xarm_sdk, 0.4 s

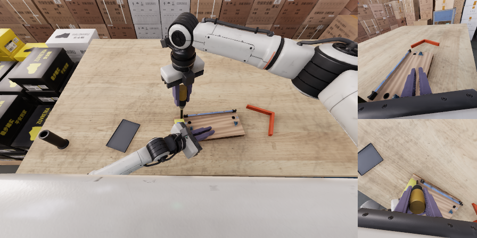R 489 -6 164, 0 0 -100, 50 -87 0, 34. L 409 -129 55, 47 -77 -43, -85 -53 0, 10. Base. Camera 138 1 599, 52 1 -86, 1 -100 0
right.set_servo_cartesian([488.7, -6.3, 164.3, 179.9, -0.2, 29.9])
right.set_gripper_position(226)
left.set_servo_cartesian([409.2, -128.9, 54.5, 180.0, -64.4, -58.2])
left.set_gripper_position(65)
base.move(0.0, 0.0, 0.0)

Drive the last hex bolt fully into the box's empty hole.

right.set_servo_cartesian([488.7, -6.3, 157.2, 179.9, -0.2, 29.9])
right.set_gripper_position(161)
left.set_servo_cartesian([409.3, -128.6, 54.4, 180.0, -64.4, -58.2])
left.set_gripper_position(66)
base.move(0.0, -0.1, 0.0)
